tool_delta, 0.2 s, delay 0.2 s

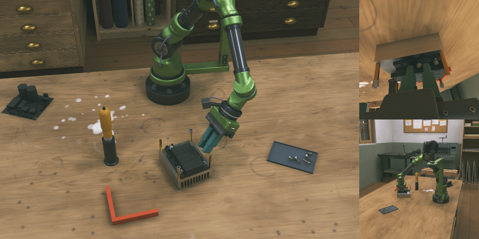R 81 982 991, -51 82 -27, 44 -2 -90, 16. Camera 1070, 0 66 75, 100 0 0

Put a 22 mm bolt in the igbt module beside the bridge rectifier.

R495500483
